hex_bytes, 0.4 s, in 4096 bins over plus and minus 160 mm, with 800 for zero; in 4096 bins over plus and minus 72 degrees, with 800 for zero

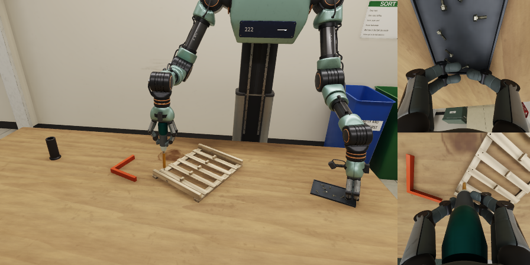R -135 457 880, -2 100 -1, 100 2 -9, 21, tips 0 -20 145, 12 19 146, -12 17 146. L 565 598 729, 11 98 -18, 56 9 83, 9, tips 0 14 129, 12 -13 131, -12 -12 130. Base. Camera 605, 0 43 90, 100 -1 0

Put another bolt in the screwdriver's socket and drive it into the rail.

8177FE800800800800F40800800800800800800800800800800800800800800800EE0800800800800800800800800800800800800
